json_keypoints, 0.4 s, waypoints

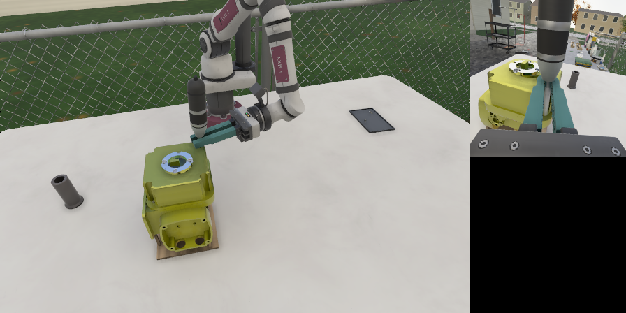R 387 -115 206, 20 -98 -8, -98 -21 5, 10. Camera 866 -125 561, -74 15 -65, 22 97 -4
{"arm": {"points": [362.8, 2.4, 215.3, 401.6, -111.6, 204.9, 372.6, -117.8, 206.4]}}

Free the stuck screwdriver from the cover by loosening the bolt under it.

{"arm": {"points": [328.6, -8.5, 216.1, 395.0, -108.3, 205.4, 377.5, -118.0, 206.4]}}
